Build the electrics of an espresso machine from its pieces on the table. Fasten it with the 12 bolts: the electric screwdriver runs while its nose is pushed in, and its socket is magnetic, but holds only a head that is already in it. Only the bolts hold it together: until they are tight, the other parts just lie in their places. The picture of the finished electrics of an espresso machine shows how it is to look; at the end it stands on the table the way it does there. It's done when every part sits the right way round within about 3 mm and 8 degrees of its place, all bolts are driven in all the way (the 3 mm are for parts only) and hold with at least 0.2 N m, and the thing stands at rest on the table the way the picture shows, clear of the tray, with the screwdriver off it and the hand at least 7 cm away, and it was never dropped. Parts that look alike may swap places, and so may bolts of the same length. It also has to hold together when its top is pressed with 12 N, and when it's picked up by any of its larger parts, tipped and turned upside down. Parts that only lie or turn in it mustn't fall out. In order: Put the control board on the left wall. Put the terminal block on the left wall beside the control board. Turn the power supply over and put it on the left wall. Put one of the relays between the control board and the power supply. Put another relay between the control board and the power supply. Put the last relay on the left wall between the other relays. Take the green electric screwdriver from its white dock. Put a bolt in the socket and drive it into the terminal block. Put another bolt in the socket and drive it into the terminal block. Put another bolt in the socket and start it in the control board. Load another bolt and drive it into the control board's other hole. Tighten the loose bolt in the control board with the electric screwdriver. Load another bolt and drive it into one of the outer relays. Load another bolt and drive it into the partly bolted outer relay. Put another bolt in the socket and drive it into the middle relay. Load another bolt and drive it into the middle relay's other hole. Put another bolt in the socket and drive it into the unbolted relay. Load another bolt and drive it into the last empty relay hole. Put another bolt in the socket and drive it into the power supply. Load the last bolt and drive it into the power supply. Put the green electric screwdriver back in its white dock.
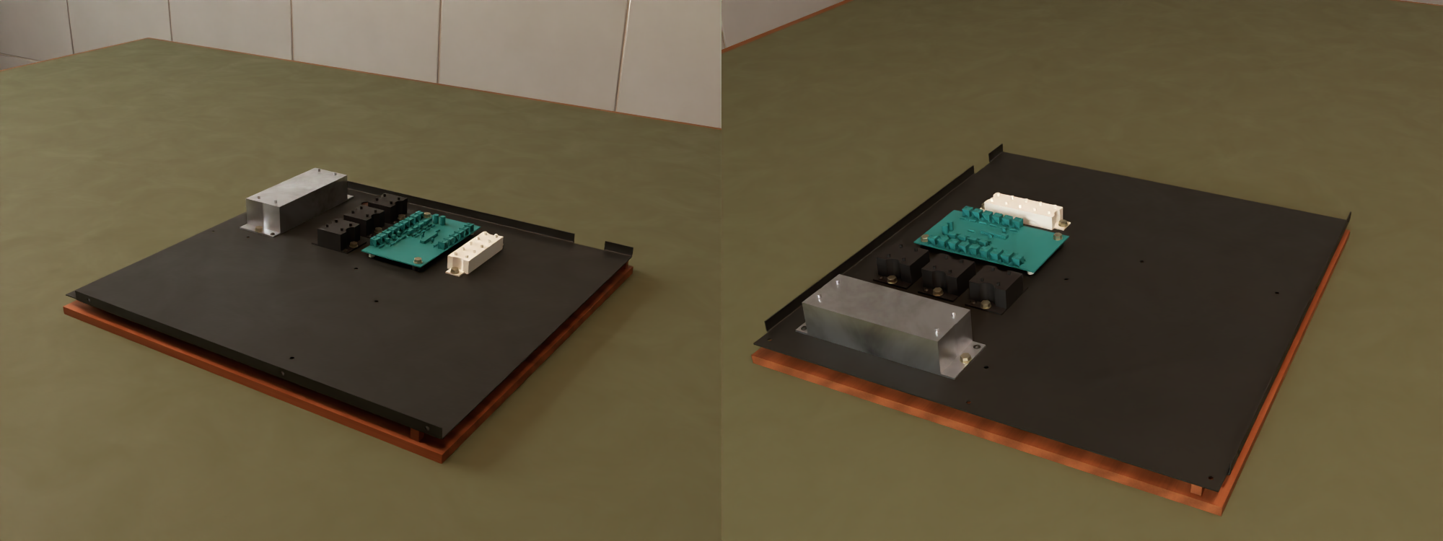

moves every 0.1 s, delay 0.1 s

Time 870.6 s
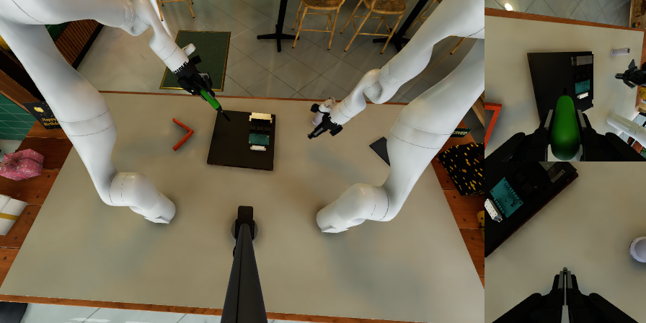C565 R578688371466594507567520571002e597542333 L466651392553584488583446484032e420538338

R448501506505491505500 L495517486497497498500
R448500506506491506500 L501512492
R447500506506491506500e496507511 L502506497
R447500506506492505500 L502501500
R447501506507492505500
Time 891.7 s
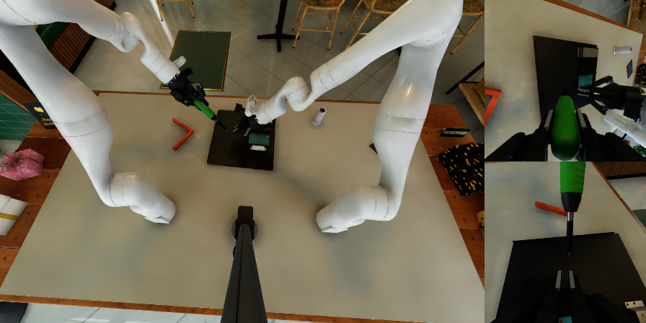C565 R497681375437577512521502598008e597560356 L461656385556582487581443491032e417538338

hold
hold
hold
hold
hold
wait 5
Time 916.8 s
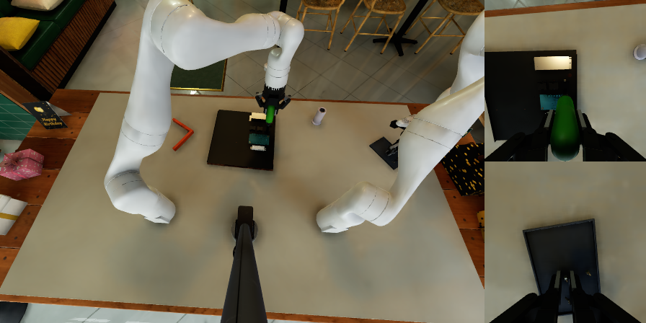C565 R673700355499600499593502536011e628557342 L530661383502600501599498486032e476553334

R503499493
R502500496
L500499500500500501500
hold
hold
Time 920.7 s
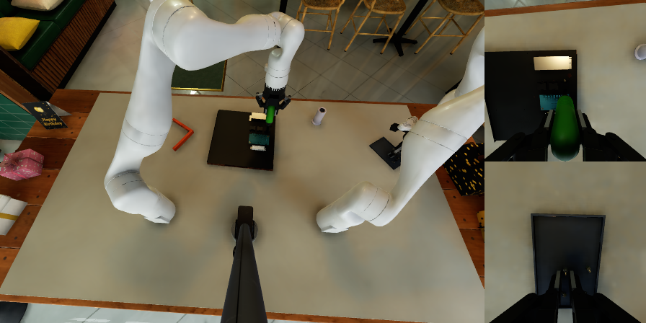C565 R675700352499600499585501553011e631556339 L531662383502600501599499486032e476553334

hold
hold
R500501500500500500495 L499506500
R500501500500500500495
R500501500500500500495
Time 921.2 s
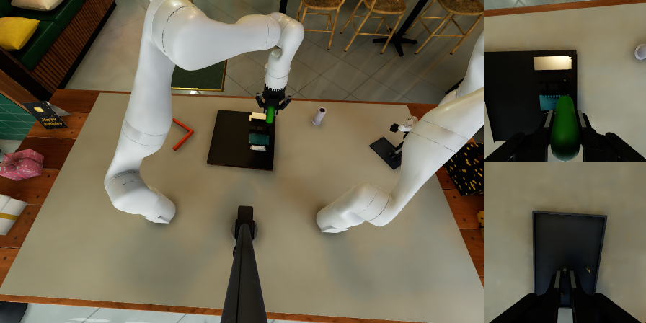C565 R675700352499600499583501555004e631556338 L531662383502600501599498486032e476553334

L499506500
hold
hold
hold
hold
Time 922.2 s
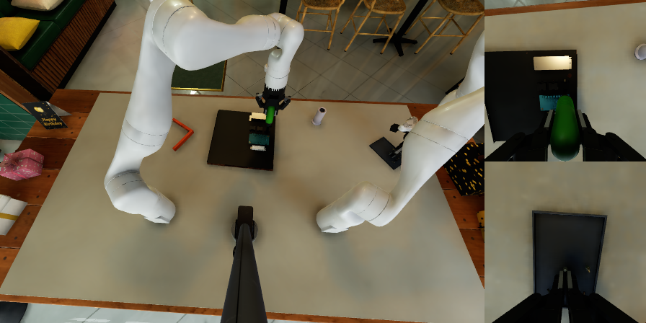C565 R675700352499600499583501555003e631556338 L531662383502600501599498486032e476553334

hold
hold
hold
hold
hold
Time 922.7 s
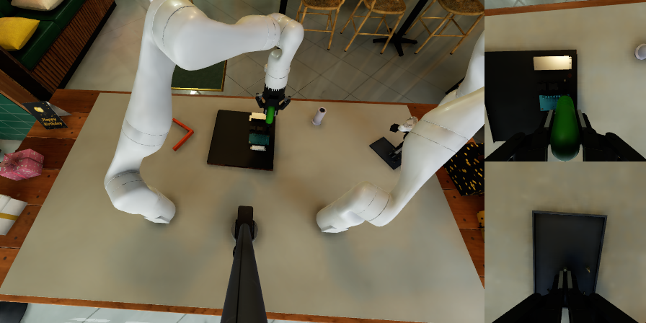C565 R675700352499600499583501555003e631556338 L531662383502600501599498486032e476553334

hold
hold
hold
hold
hold
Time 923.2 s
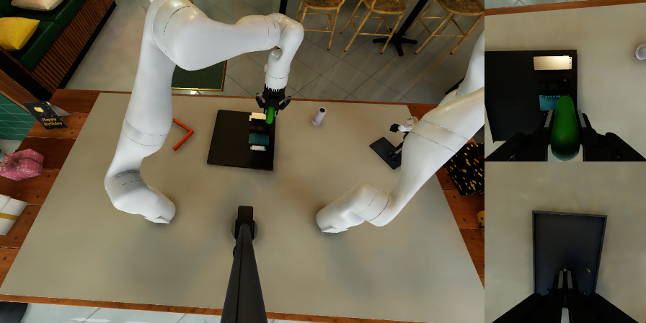C565 R675700352499600499583501555003e631556338 L531662383502600501599498487032e476553334

hold
hold
hold
hold
hold
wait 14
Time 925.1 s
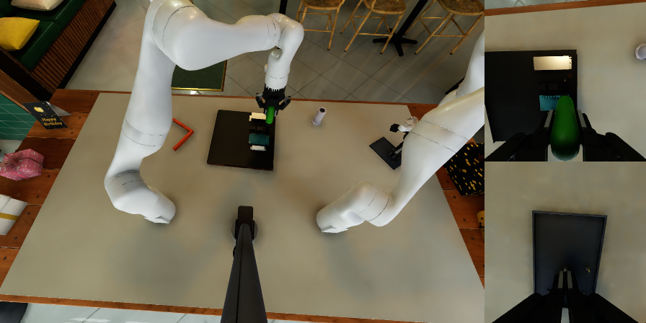C565 R675700352499600499583501555003e631556338 L531662383502600501599498486032e476553334

hold
hold
hold
hold
hold
hold
hold
hold
hold
hold
L499505500
hold
hold
hold
hold
L499506500
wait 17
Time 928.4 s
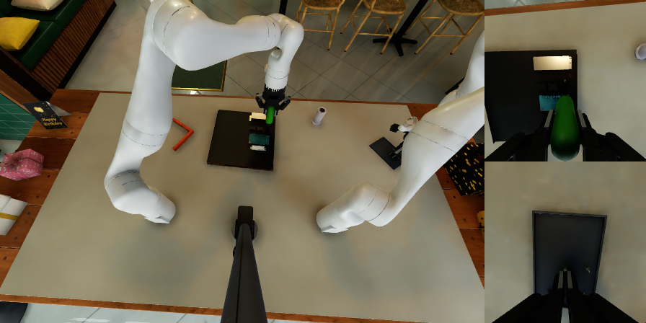C565 R675700352499600499583501555003e631556338 L531662383502600501599498486032e476553335

hold
hold
hold
hold
hold
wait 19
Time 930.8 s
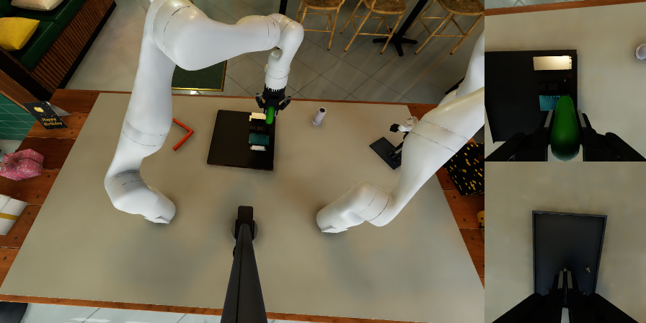C565 R675700352499600499583501555003e631556338 L531662383502600501599498486032e476553335

hold
hold
hold
hold
hold
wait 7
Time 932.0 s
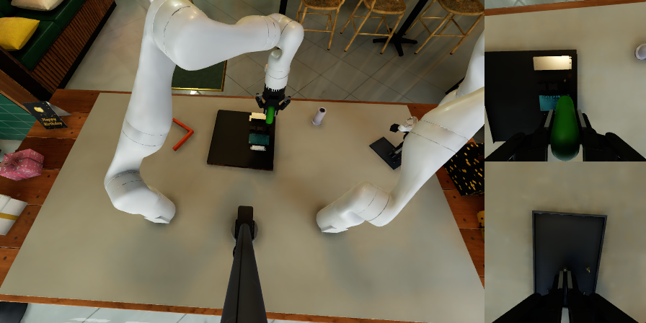C565 R675700352499600499583501555003e631556338 L531662383502600501599498486032e476553335

hold
hold
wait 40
R500499500 L499504500
R499496500 L499502500
R496490501500499500500 L499496500
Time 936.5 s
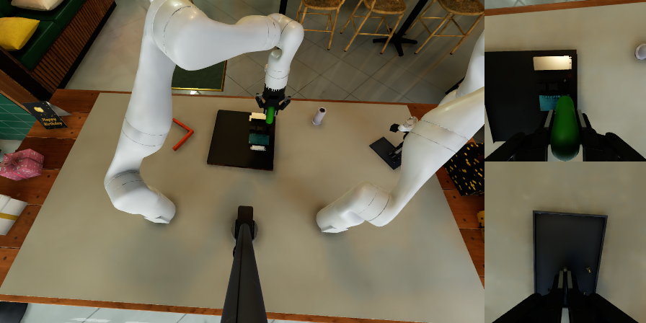C565 R675700352499600499583501555003e631556338 L531662383502600501599498486032e476553334

R490485503500499501500 L500490500
R478484505500497503500 L497479503500501500500
R465484508501496504500 L493469507500501499500
R455487510502495504500e477486494 L487466515500501497500
R450490510501494505500 L483467520499502496500
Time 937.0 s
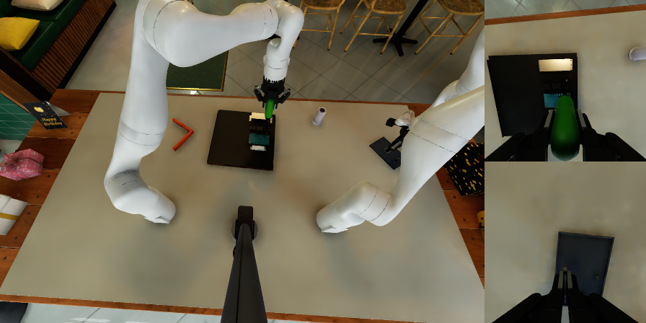C565 R663692355495600501580504559003e625551335 L528653385503600501599497485032e474551334

R449493510501494506500 L477467525499503494500
R449495511502494506500 L471471526498504492500
R447496510502494506500 L465477527498504491500
R446495510502494506500 L460484525499504490500
R447495510503494506500 L458490521499505490500
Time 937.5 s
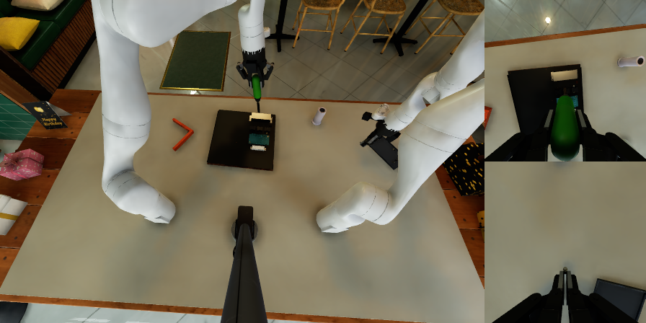C565 R635689361484599502572510568003e614545332 L513639399516599498596484479032e459546339

R448497508503494506500e486494496 L456494517499505489500
R448499508503494506500 L457497509499505489500
R447500510503494506500 L458498503499505489500
R447500510503494506500 L460499495499505489500
R446500508503494506500 L458502489499504490500
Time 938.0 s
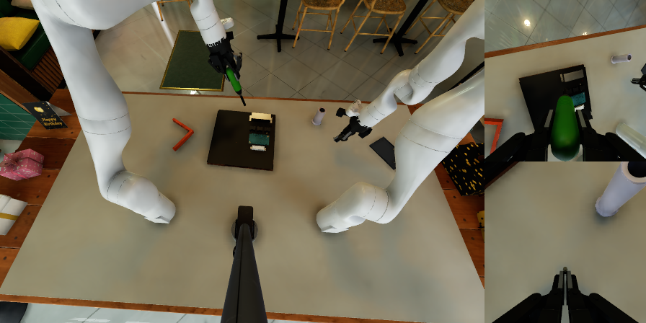C565 R606688367474596505563513577003e607542330 L490637405535594494589465470032e438541340

R447499507503494506500 L460506483500504490500
R447498507504494506500 L462510479500504491500
R447498507504495506500e491500503 L465516475500504492500
R447498506504495506500 L469521474500503492500
R447499505504494505500 L474527473499503493500
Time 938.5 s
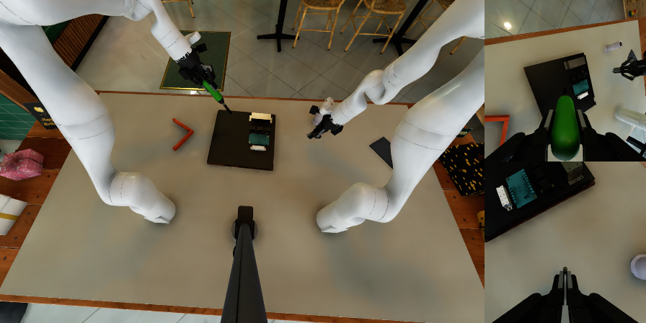C565 R577688371463593507553514584003e602542332 L469643395550586492579451463032e422536334

R447500506504494505500 L479529475499503494500e488502504
R448501506504495506500 L487528480499502496500
R448501505505495506500 L494524487500501498500
R447500505505495506500 L499516493500501499500
R446500506505495506500 L501509496
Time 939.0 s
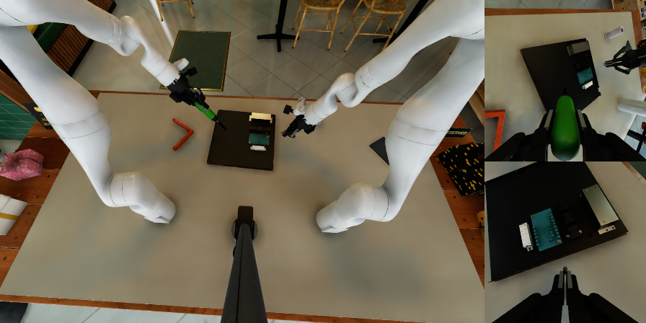C565 R548688374454588510542512590003e599544337 L462658384556582489573444461032e415537336

R447501506505495506500e502515521 L501503500
R448501504505495506500
R451502503505495505500
R455502504505496505500 L500499500
R456503504505496505500 L500499500500500499500
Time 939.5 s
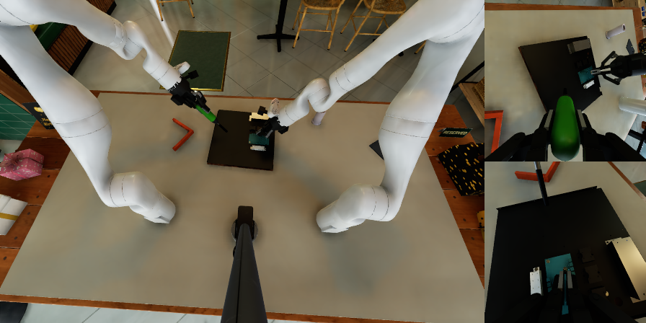C565 R520690376445583512532508595003e599553349 L462659384556582489573444461032e415538337

R456504505505496505500e522549540
R456505505504496505500
R457506506504497505500e502549534
R464506503504497504500
R476504503503498503500
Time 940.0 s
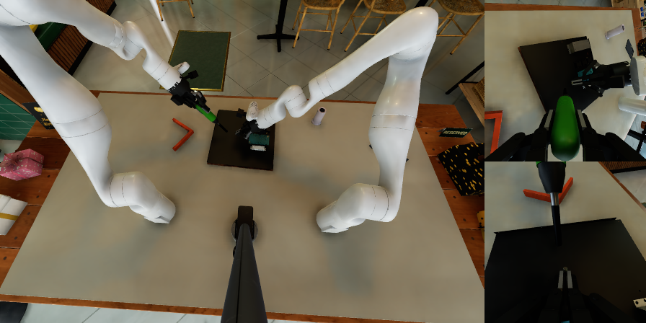C565 R497693378438577513524503597003e605576368 L462659384557581489573444461032e415538337

R486502503
R495501501501500501500
R499501500
hold
hold
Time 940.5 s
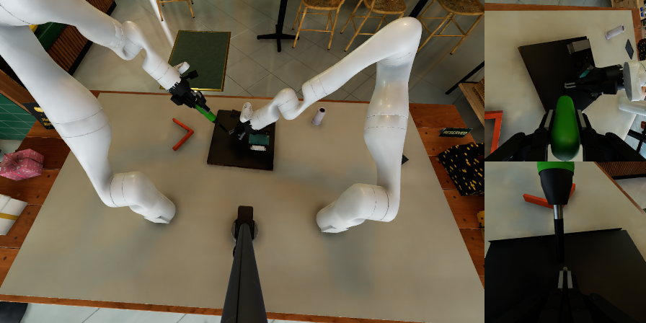C565 R491693379436575514523501597003e604584373 L462659384557581489573444461032e415538337

hold
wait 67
R499499499
R498499499
R496498498
R496498499
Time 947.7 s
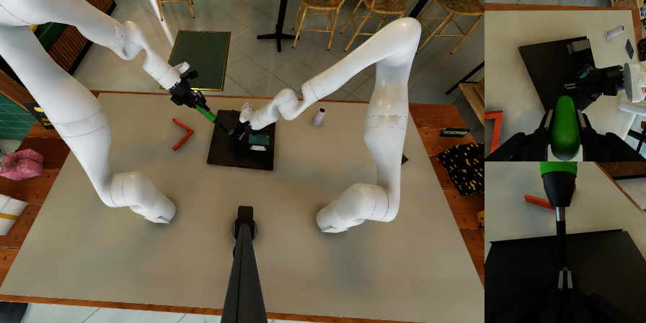C565 R491693378436575514523501597003e604584373 L462659384557581489573444461032e415538337

R497496499
R497495500
R497495500
R498497500
R498498501
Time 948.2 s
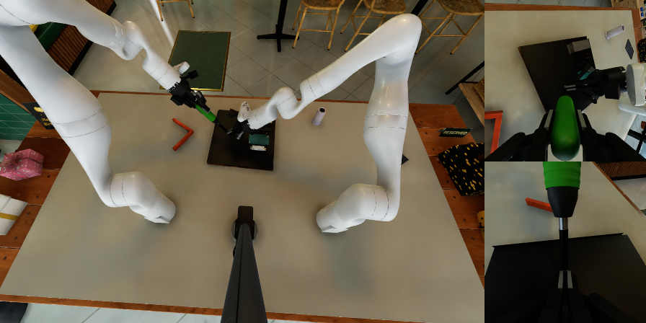C565 R489691378436575515523501597003e602581372 L462659384557581489573444461032e415538337

R498499500502502500500
R499499499504506499500e499512507
R499499498505508499500
R498499499506509499500
R499499500507509499500
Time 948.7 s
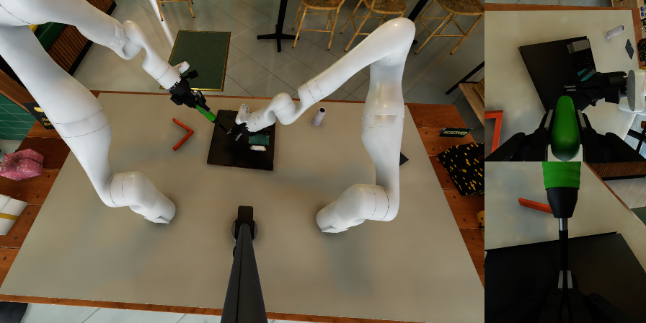C565 R489691378439576524531495595003e601585374 L462659384557582489573444461032e415538337

R499499499507509499500
R499499499506509499500
R498499499506509499500
R498499500505507500500
hold
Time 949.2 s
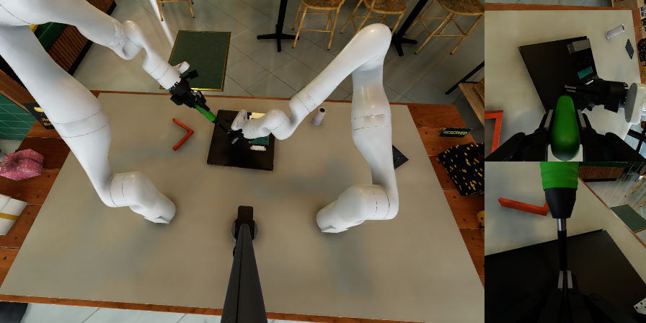C565 R489691377446573541546485587003e590590377 L462659384557582489573444461032e415538337

hold
hold
hold
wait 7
R500501499
R501502499
